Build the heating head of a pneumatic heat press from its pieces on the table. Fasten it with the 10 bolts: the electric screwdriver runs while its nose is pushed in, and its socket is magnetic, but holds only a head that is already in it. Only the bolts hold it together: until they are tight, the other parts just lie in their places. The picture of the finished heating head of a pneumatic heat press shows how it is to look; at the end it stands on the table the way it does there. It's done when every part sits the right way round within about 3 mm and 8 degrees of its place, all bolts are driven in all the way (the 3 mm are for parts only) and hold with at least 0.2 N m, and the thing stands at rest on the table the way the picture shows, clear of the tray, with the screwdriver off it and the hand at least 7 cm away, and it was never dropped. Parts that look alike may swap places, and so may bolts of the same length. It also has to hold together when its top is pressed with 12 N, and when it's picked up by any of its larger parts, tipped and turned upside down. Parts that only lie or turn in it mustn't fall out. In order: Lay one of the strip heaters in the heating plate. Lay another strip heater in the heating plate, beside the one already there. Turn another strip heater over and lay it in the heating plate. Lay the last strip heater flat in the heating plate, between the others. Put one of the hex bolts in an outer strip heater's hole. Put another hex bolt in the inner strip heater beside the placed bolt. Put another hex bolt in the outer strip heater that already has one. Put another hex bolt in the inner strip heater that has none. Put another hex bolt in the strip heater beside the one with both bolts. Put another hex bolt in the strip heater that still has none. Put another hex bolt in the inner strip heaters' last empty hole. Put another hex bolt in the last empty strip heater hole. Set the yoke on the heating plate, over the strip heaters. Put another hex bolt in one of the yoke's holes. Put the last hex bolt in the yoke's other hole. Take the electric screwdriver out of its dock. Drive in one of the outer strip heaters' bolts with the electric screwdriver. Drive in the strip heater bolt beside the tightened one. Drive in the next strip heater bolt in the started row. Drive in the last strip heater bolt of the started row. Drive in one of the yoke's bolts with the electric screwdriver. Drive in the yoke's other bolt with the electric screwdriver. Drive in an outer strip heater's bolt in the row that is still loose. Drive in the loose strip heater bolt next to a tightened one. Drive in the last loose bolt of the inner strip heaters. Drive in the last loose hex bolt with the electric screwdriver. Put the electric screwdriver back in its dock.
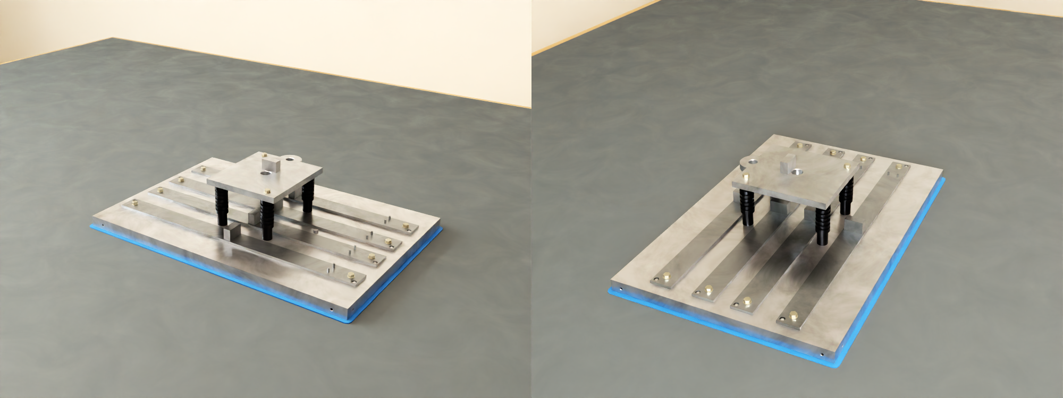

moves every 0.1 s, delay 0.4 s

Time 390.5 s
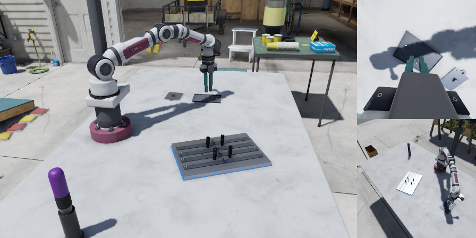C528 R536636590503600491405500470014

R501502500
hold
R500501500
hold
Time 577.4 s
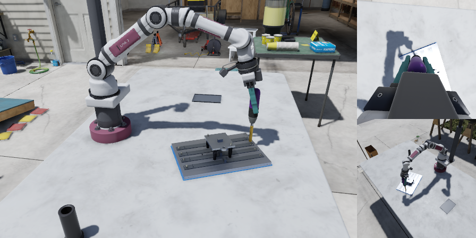C528 R569606473529595493477500403033

R498502510
R499503505
R500503501
R500502500
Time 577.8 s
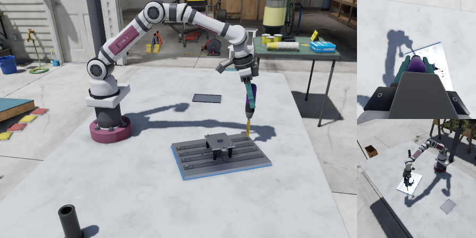C528 R567605481530595494483499402033

R500502500
R499502500
R499502501
R499503501
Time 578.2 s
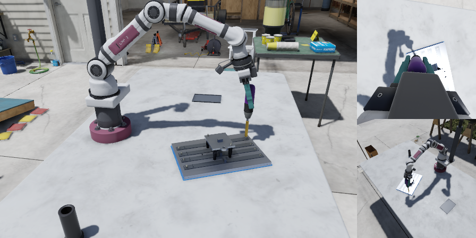C528 R567607483530595494483500401033

R500504500
R501505500
R501506500
R500506500
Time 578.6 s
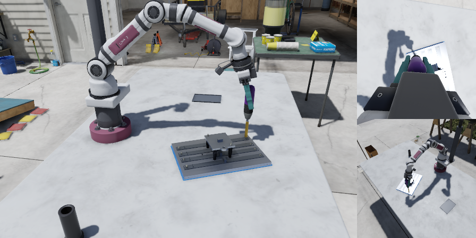C528 R567608483530595494483500401033

R500505500
R500506500
hold
hold
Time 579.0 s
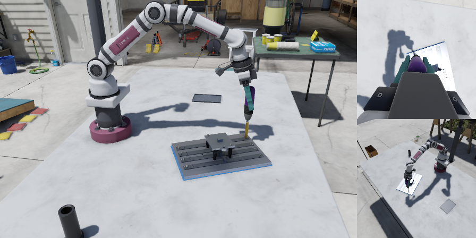C528 R567609483530595495483500401033

hold
hold
hold
hold
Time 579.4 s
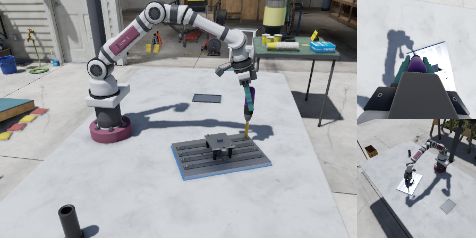C528 R567609483530595495483500401033

hold
R499505500
hold
hold
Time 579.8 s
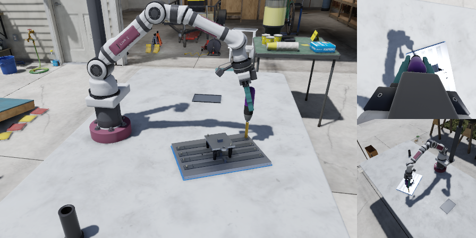C528 R567609483530595495483500401033

hold
hold
hold
R500505499
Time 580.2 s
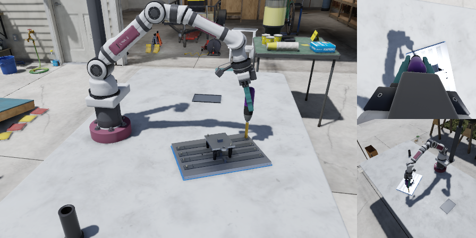C528 R567610483530595495483500401033

hold
hold
hold
hold
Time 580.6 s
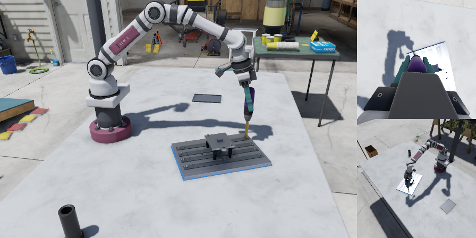C528 R567610483530595495483500401033

hold
R499505500
hold
hold
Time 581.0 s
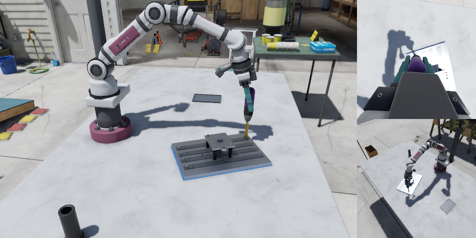C528 R567610483530595495483500401033

hold
hold
hold
hold
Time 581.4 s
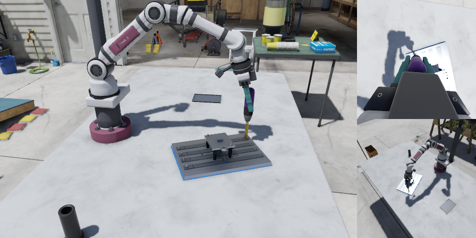C528 R567610483530595495483500401033

hold
hold
hold
hold
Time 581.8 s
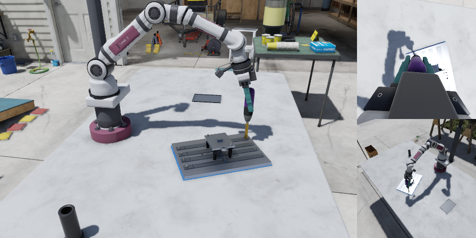C528 R567610483530595495483500401033

R499505500
hold
hold
R499504500500500501500
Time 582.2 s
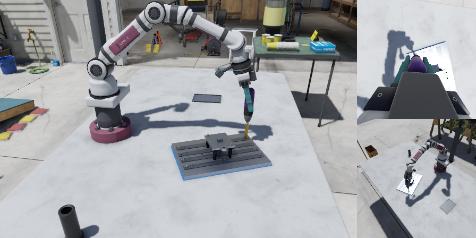C528 R567610483530595495483500401033

hold
hold
hold
hold
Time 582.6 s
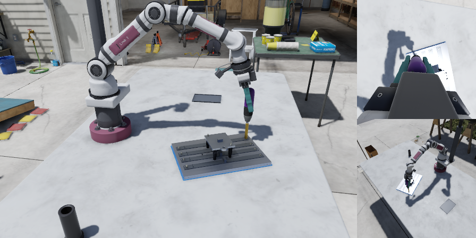C528 R567610483530595495484500401033

hold
hold
hold
hold
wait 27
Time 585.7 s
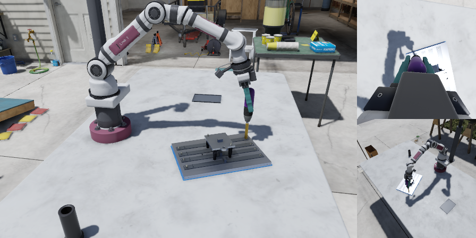C528 R567610483530595495484500401033

R500501500
R500496499
R498489496
R495481492500502500500
R491472486499504501500
R487468480500505500500
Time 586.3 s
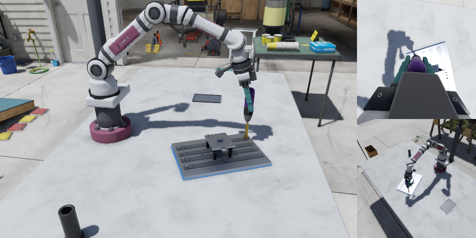C528 R567610483530595495483500401033

R483468473500507500500
R479471469500508501500
R477477466500509501500
R476483465499509500500
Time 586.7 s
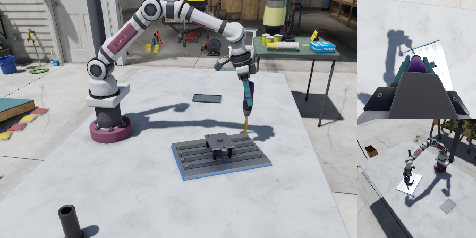C528 R564601479529595494480500402033

R476491467499509500500
R478498472500508500500
R483505481500506501500
R490507488499504501500
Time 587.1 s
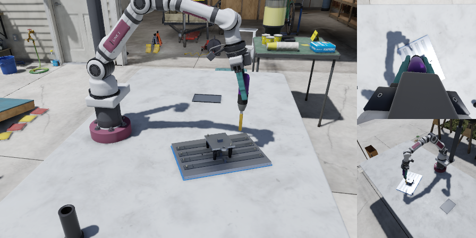C528 R555591465529595491469500405033

R495507494
R498505498
hold
hold
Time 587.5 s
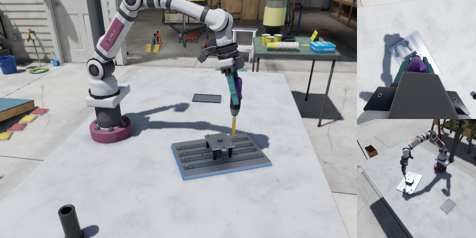C528 R547591455527595488460500408033

hold
hold
hold
hold
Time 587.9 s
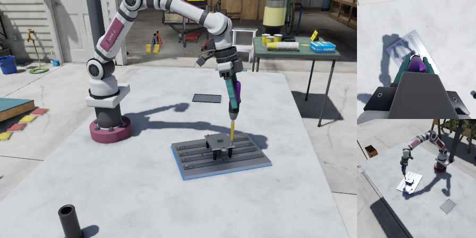C528 R547593454527595487459499409033

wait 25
R499499499
R499500496
R499501495
R498501495
R498501496
R499501498
R500502499
R500502500
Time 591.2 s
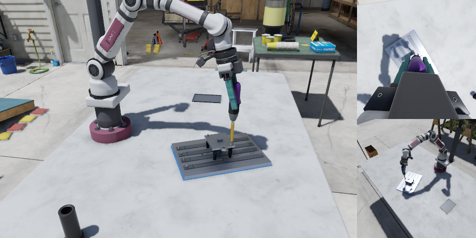C528 R546593453527595487459499409033

R500502500
R500502500
R500502500
R500502500501500500500
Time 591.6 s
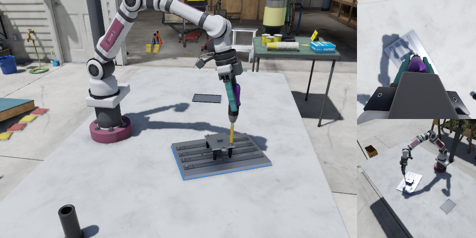C528 R546595452527595487459499409033

R500503500
R500504501
R500505501
R500505501
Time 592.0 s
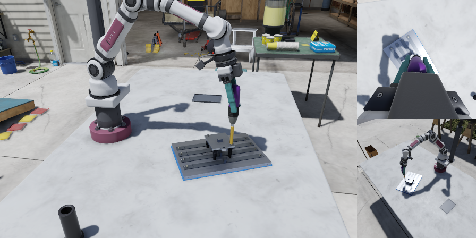C528 R546595452527595487459499409033

R500506500
R500506501
R501506501
hold
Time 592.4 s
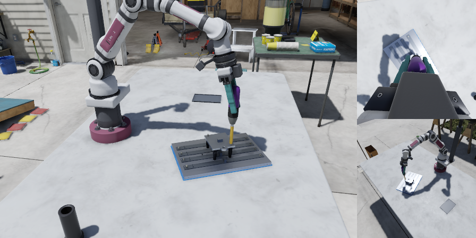C528 R546596452527596487459500409033

R500507500
R500505499
hold
hold
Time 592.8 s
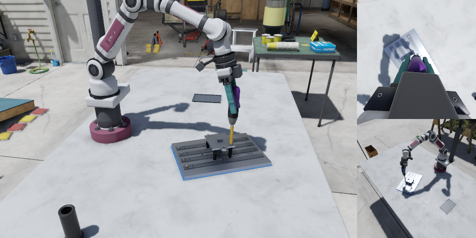C528 R546597452527596488459500409033

R500505500
hold
hold
hold
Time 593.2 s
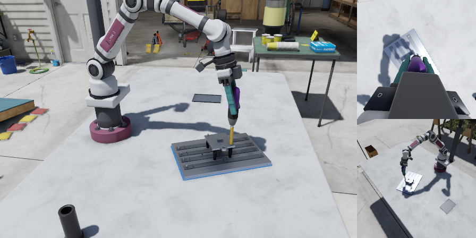C528 R546597452527596488459500409033

hold
R501505499
hold
hold
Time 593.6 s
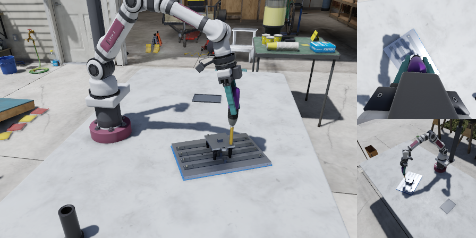C528 R546597452527596488459500409033

R500505500
hold
hold
hold
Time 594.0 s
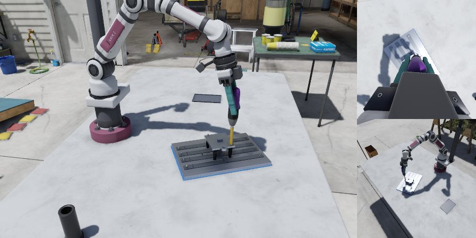C528 R546598452527596488459500409033

R500504499
hold
hold
R500505500
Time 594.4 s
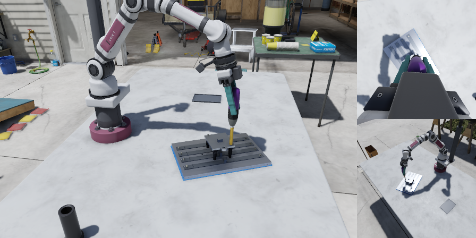C528 R546598452527596488459500409033

hold
hold
hold
hold
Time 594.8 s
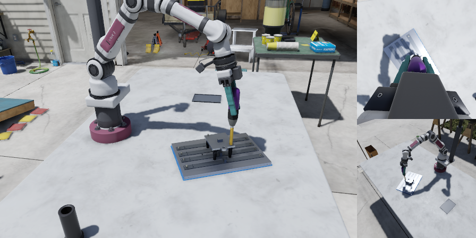C528 R546598452527596488459500409033

hold
R500505500
hold
hold
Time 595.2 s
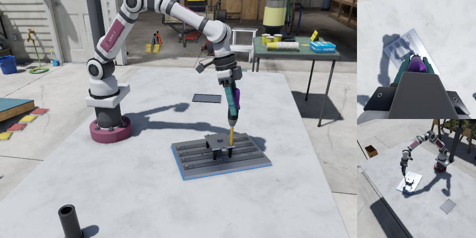C528 R546598452527596488459500409033

hold
hold
hold
hold
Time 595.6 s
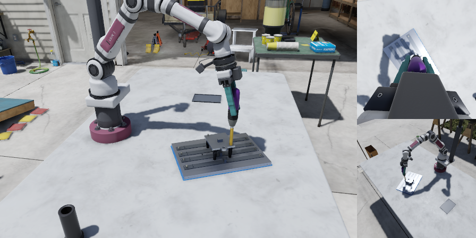C528 R546598452527596488459500409033

R499504499
hold
hold
hold
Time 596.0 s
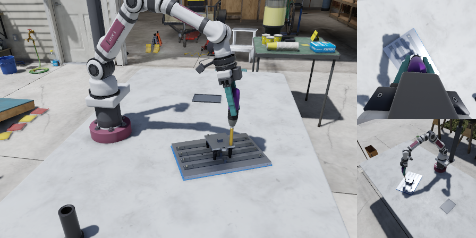C528 R546598452527596488460500409033

hold
R500502499
R500498499
R498492501
R496484503499500500500
R490476508499499501500
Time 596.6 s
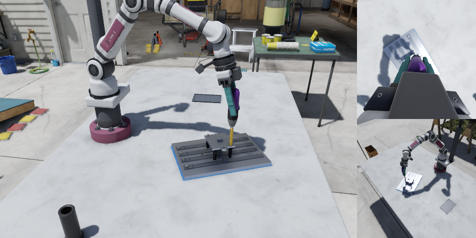C528 R546598452527596488459500409033

R484474513500498500500
R477478518500498500500
R472486522500497501500
R472496523501497501500
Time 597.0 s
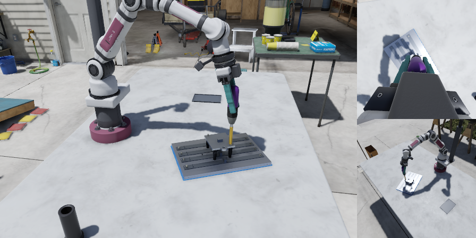C528 R545596452527595488459500409033

R474506521501497501500
R481512515
R487513509
R493511504
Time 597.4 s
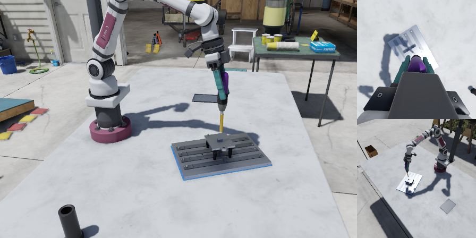C528 R536587459528595488462499408033

R497507502
R500503500
hold
hold
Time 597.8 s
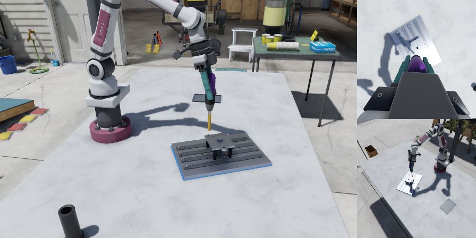C528 R528591466528595489464499407033

hold
hold
hold
hold
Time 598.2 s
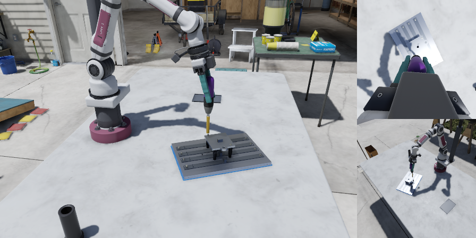C528 R527593466527596489464500407033

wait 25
R500500501
R500501502
R501501504500499500500
R501501504
R501501504
R501502503
R501502501
R501502500
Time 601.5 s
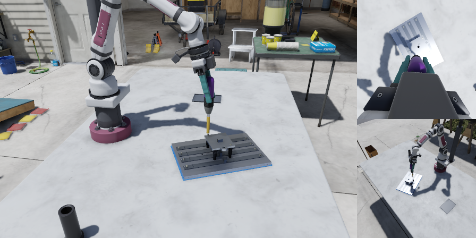C528 R528593467527596489465499406033

R500502500
R500502500
R500501500
R500501500
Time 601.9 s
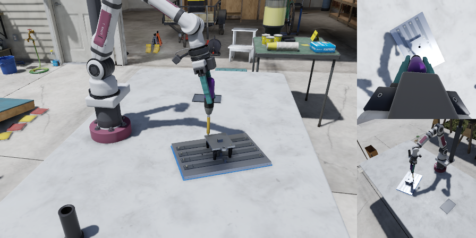C528 R528595468527596489465499406033

R500502500
R500504500
R500505500
R500505500
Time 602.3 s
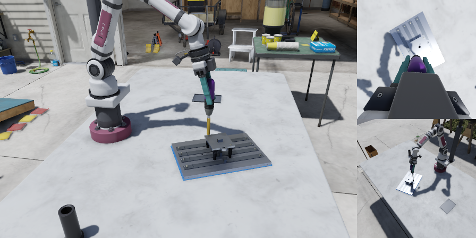C528 R528596468527596489465500406033

R500506500
R500506500
R500506500
R500507499
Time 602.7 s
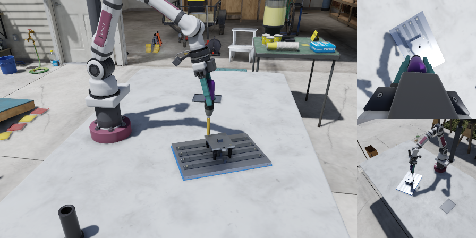C528 R528596468527596489465499406033

hold
hold
hold
R499507499
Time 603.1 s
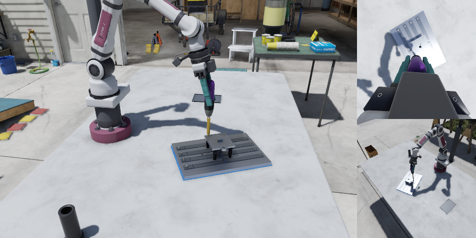C528 R528597468528595490465500406033

hold
R502508500
hold
R499508499499500501490
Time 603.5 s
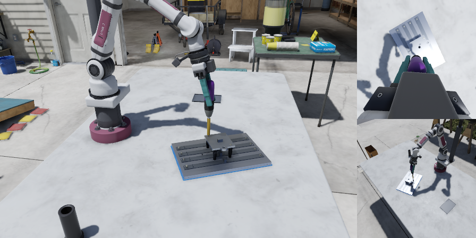C528 R528597468527595489465499406033

R500507500499500501490
R499506500499500501490
R499506500499500500490
hold
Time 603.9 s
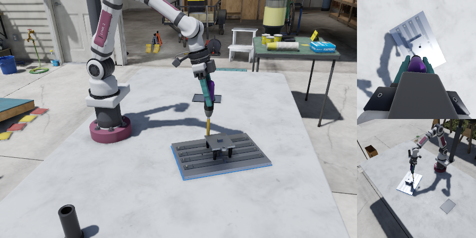C528 R528597468528596490465500406033

hold
hold
hold
hold
